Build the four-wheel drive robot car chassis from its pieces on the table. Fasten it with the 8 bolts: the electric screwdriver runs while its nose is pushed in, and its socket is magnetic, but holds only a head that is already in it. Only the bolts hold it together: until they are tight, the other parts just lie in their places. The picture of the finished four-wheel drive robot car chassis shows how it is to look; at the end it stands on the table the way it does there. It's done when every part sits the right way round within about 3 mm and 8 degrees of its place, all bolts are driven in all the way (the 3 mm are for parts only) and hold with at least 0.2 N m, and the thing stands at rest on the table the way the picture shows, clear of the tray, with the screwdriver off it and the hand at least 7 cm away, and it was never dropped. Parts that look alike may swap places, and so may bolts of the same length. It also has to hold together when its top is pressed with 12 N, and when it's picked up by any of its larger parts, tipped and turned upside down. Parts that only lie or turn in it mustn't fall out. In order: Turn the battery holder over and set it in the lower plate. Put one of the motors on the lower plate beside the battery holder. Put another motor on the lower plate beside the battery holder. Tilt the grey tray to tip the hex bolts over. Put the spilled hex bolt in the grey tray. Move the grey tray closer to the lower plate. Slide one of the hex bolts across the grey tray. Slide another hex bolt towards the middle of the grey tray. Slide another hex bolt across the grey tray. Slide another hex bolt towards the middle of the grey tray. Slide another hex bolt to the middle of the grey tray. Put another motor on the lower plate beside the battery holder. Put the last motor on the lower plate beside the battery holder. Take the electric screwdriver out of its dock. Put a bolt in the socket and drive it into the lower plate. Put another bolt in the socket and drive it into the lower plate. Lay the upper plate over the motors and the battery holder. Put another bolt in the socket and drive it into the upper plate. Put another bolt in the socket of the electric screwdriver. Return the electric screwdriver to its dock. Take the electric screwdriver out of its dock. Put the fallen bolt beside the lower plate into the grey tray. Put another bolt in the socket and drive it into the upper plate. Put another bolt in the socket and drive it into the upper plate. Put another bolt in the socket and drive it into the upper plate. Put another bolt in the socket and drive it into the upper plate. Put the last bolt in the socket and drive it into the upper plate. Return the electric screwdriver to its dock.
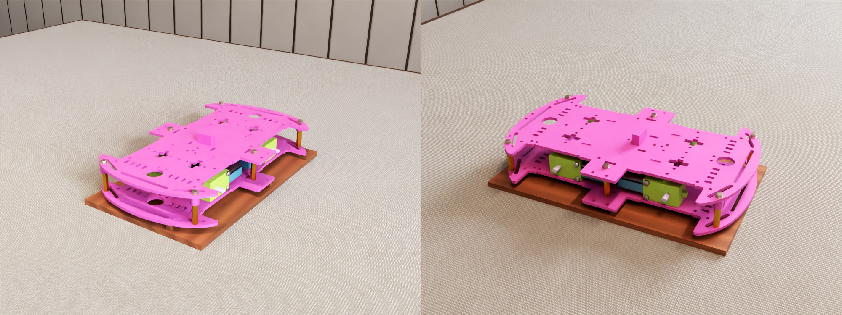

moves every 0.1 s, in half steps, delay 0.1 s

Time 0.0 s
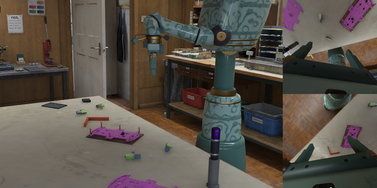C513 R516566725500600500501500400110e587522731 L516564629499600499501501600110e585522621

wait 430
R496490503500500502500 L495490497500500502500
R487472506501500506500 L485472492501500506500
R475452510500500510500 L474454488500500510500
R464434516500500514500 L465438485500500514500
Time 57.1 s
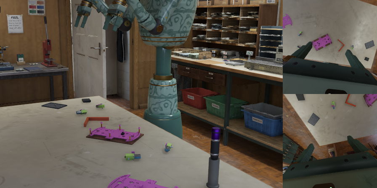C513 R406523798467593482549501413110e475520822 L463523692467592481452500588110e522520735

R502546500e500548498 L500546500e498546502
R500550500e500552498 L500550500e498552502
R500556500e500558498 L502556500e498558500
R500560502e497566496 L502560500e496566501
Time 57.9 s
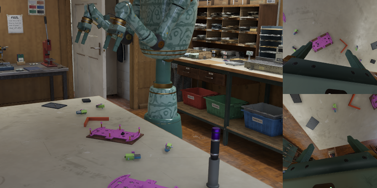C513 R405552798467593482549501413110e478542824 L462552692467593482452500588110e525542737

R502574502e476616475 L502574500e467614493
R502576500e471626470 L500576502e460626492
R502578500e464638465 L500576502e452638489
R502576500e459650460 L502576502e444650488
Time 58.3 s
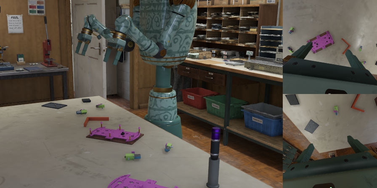C513 R405569798468593482549500413110e481554825 L462569692467593482452500588110e527554739

R502576502e453662455 L502578502e435662488
R502574502e447674447 L502574502e425672485
R502574502e441684444 L502572502e419684484
R504572501e435696443 L502572502e412694483
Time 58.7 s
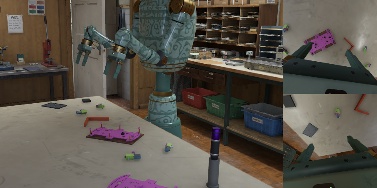C513 R405584798468593482549500413110e484565826 L462584692468593482452500588110e529565741

R504568501e428706440 L502570502498500502500e406704480
R502566502e423712435 L504566501e401712475
R502562502e420718427 L504562501e397718473
R504558501498500502500e419722423 L502558502e393722474
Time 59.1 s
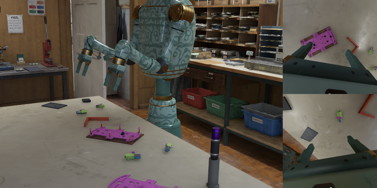C513 R405599798469593483549500413110e485576827 L462599692468593483453500588110e530576742

R504558501500500502500e415724422 L503558504498500502500e391726472
R502560500500500502500e414726424 L503560504498500500500e390726470
R502556500500500502500e414724424 L502556502498500500500e388724469
R502548502500500502500e414720424 L502548500498500500500e388720471
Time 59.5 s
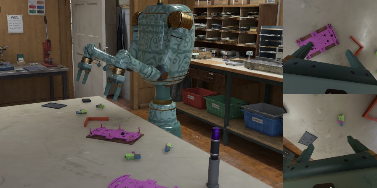C513 R405611798470594484549500413110e485586826 L462611692470594483453500588110e530586741

R502540500500500502500e416714426 L502540502e390712470
R502532500500502502500e416702426 L500532502498498502500e393702472
R502524502e420690429 L502524502500498502500e395688474
R504516501498500502500e425674433 L502514502e399672475
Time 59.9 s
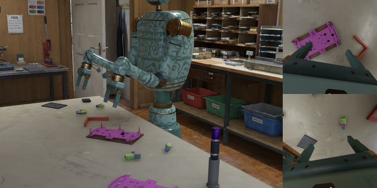C513 R405619798471595485549501413110e483596825 L462619691471594484452500588110e527596741

Re428654436 L503506504498500502500e407654476
Re432634440 Le413636477
Re435628445 Le417628476
Re435630445 L504504501e418630478
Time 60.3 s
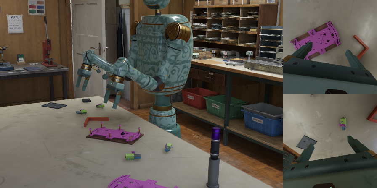C513 R405619798472595484549500413110e482599824 L462619692471594484452500588110e526599740

Re435632443 Le418632478
Re435632443 Le416632478
Re435632443 Le416632478
Re435632443 Le416632478
L502502502
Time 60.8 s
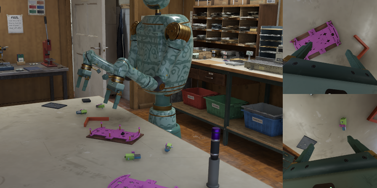C513 R405619798472595484549500413110e482599824 L462619692471594484452500588110e526599740

R502510500e505512507 L502510502e510512500
R502522502500500500500e500522500 L502522500e502524500
R500532502e499534496 L500534500e498534500
R498536500e496540503 L500536500e498538500
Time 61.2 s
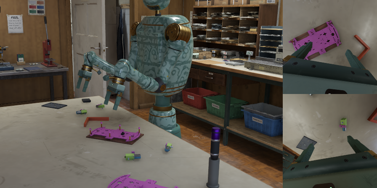C513 R405624798471594484549500413110e483604825 L462624692470594483452500588110e528604740

R500530500e489540518 L500530500e507538483
R502520500e491530518 L502520500
R502508500
hold
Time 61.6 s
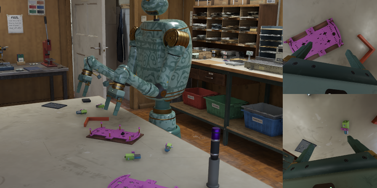C513 R405629798471594484549500413110e481610827 L462629692470594483452500588110e528610739

hold
hold
hold
hold
hold
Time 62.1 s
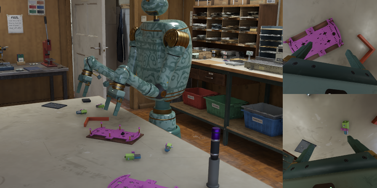C513 R405629798471594484549500413110e481610827 L462629692470594483452500588110e529610738

hold
R500500500
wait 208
R500500502500500500497
R501504520500502500507
R503510544500504500490
R505514570500504502500
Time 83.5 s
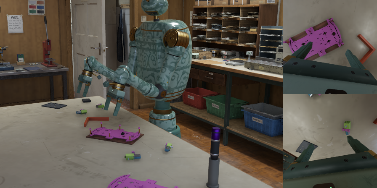C513 R405630803471594485547500412106e482611830 L462629692470594483452500588110e529610738

R505518588500506502490
R507520596500506500500
R507522596500506500495
R507522596500508500500
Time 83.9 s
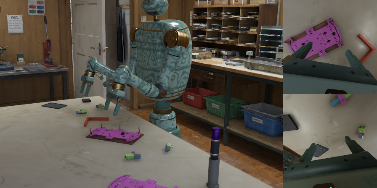C513 R406635823469594486544501410091e487613842 L462629692470594483452500588110e529610738

R505522596500508500495
R504520594500506502500
R507518596500506502495
R506518594500508500500
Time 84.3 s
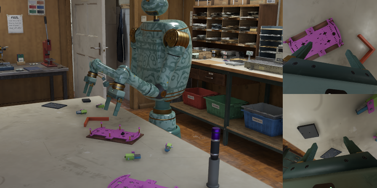C513 R408639845468594487539501408081e492614855 L462629692470594483452500588110e529610738

R505520588500508500500
R505516570
R504510550502504500500 L500500500
R502504528
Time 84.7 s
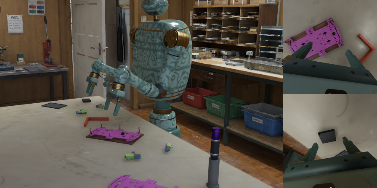C513 R409643861467594489534501406081e495613863 L462629692470594483452500588110e529610738

R501500508500502502503
hold
R500498500500500500494
hold
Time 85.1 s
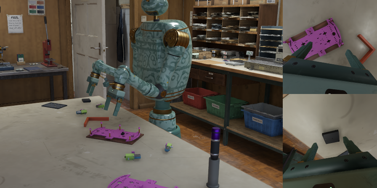C513 R409643862467594489534501406078e495612864 L462629692470594483452500588110e529610738

R500500500
hold
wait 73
R500502498501500496500
R493514493507500481500
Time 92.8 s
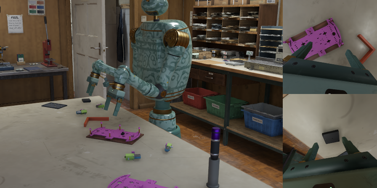C513 R409643862467594489534501406078e494612864 L462629692470594483452500588110e529610738

R484524488511500466500
R480530487514500461500
R482530491515500463500
R489528496509502478500
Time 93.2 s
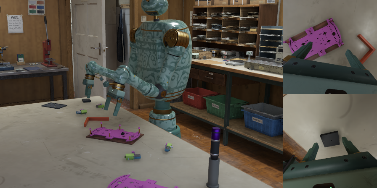C513 R405650859495600498534500406078e478611859 L462629692470594483452500588110e529610738

R496526499
R500522500500500498500
R500514500500498500460
R500506500500500502460
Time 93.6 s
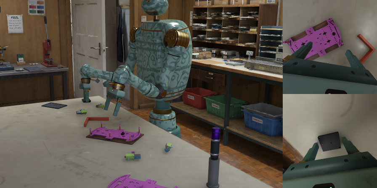C513 R404654859499600500534500406078e476610859 L462629692470594483452500588110e529610738

R502502500500500500460
R502500500500500500490
R502496500500500500490
R502482500500500500490
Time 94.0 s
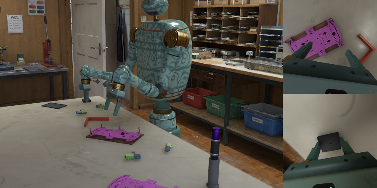C513 R404654859498600500534501406062e476610859 L462629692470594483452500588110e529610738

R500466500
R500450500
R500442500
R500446502
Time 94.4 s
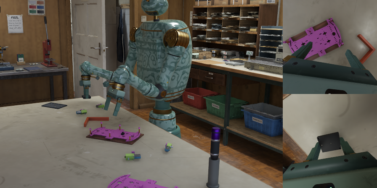C513 R404643859498600500534500406062e474610854 L462629692470594483452500588110e529610738

R500460500
R500478500
hold
hold
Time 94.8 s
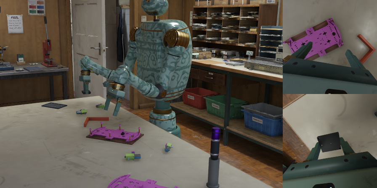C513 R404639859498600500534501406062e472610850 L462629692470594483452500588110e529610738

hold
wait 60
R503498491499496504500 L497498507503506504495
R506496471492486513500 L486496526512518514500
R510494448485476522500 L476492544522530523495
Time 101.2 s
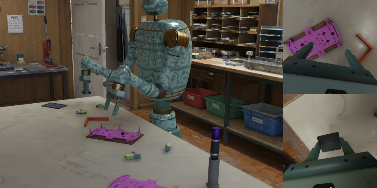C513 R405639854491600496541500409062e475611851 L460628695462592493461491592100e529610739

R514492431481468531500 L472490555527538528500e506504501
R516490421475464536500 L473492559529542530494
R519486414473462536500 L473492559531542532500
R519484414474460538500 L473488561531542534495
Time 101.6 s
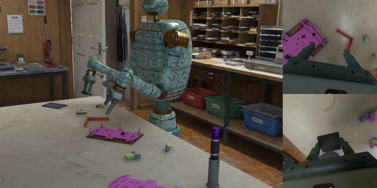C513 R408637839472593477561499421062e489614856 L454627706446581522491468594094e530611739

R519482414475460538500e568502498 L475486559531544532500
R519480414475460538500 L477484558531544532494
R519480414474460540500 L479486558531542532500
R522480416474460540500e553498492 L481488560531542532495e482494487
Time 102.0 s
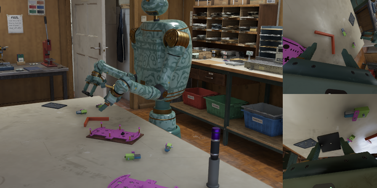C513 R412633818458573447584509446062e503614856 L448624721443555562536449578078e529610736

R523480415474460538500 L480484558531542534500
R523482415475462538500 L480482554531542532494
R526482417475462538500e525498490 L482484553529542532500
R528482419475460538500 L484484551527540530497
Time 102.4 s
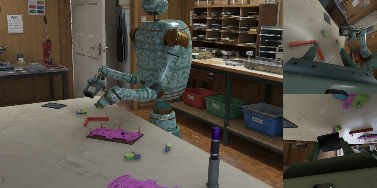C513 R418629799460549423591527469062e510613854 L444621733458524588570447548069e522607731

R530480417474460538500e505500491 L486486543524534525500
R532482418474460538500 L492492528517524518500
R532480418475460538500e483504482 L498496514509512509500
R530480420475462538500
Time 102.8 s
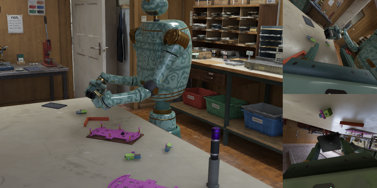C513 R423626783473526407588547487062e509613851 L442619738470510595582451531069e516603727

R532480420475460538500
R535482422475460538500
R534484420475460538500e454502461
R535486422477462538500
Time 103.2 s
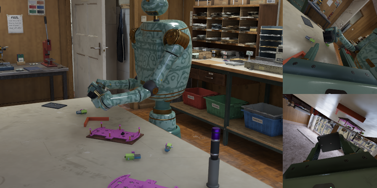C513 R430622765498503400572569501062e500614844 L442619738470510595582451531069e516603727

R535486424477462538500
R534488432479464534500
R527490449484472525500
R518492469491482518500
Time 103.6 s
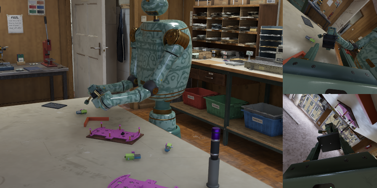C513 R437619749526489404550586504062e488613835 L442619738470510595582451531069e516603727

R510494484
R503498495498498502500
hold
hold
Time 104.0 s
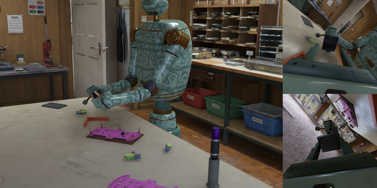C513 R438619748529489405548588504062e486612834 L442619738470510595582451531069e516603727

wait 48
L500500502
L495500517498500500500
L489502536496500501500e499502518
L488504542
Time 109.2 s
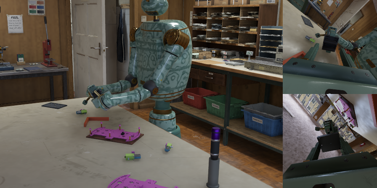C513 R438619748529489405548588504062e486612834 L441619741470511595582452531069e516603729

L492504540e501504518
L492502529
L495502519
L498502510
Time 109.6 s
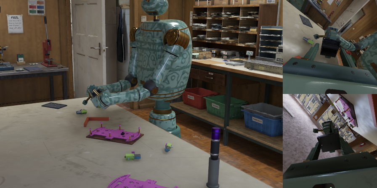C513 R438619748529489405548588504062e486612834 L439620748470512595582452532069e516604733

hold
hold
L502498500500502500460
L502498500500502500460
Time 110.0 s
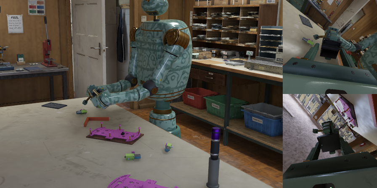C513 R438619748529489405548588504062e486612834 L439621749471512595582452531065e515604733

L500498500500500500460
L500500500500500500490
L500500500500500500490
L500500500500500500490
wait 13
R500498502500500500520
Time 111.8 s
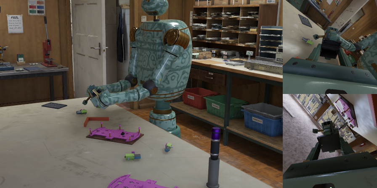C513 R438619748528489405548588504062e486612834 L439621749471512595582452531054e515603733

hold
hold
hold
hold
R498502510
